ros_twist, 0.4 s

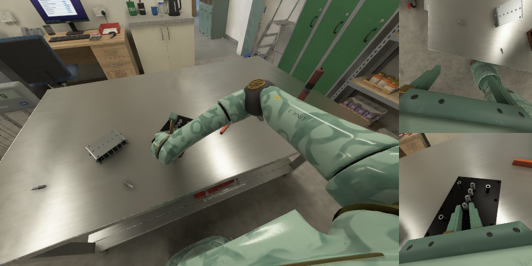R 585 -54 56, 79 -21 -57, -25 -97 1, 17. L 377 409 352, 0 0 -100, 0 -100 0, 110. Base. Head -20 50. Camera 183 -26 505, 60 -22 -77, -34 -94 0

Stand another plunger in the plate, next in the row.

right_twist: {linear: {x: -0.056, y: 0.014, z: 0.079}, angular: {x: 0.00, y: 0.00, z: 0.00}}
right_gripper: {position: 0.017}
left_twist: {linear: {x: 0.000, y: 0.000, z: 0.000}, angular: {x: 0.00, y: 0.00, z: 0.00}}
left_gripper: {position: 0.110}
cmd_vel: {linear: {x: 0.000, y: 0.000}, angular: {z: 0.000}}
head: {pan: 0.00, tilt: 0.00}
